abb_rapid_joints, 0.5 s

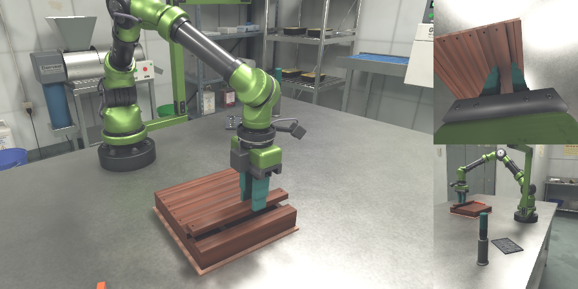R joints 11 41 27 84 -39 71 98, 487 57 83, 0 0 -100, 99 -12 0, 26. Camera 847 -312 432, -72 56 -41, 62 78 -2
MoveAbsJ [11.0,40.9,26.6,84.0,-39.4,70.5,97.7], vmax, fine, tool0;
g_MoveTo 26.4;

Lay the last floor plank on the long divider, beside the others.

MoveAbsJ [10.9,41.4,26.3,84.1,-39.2,69.8,98.4], vmax, fine, tool0;
g_MoveTo 0.4;
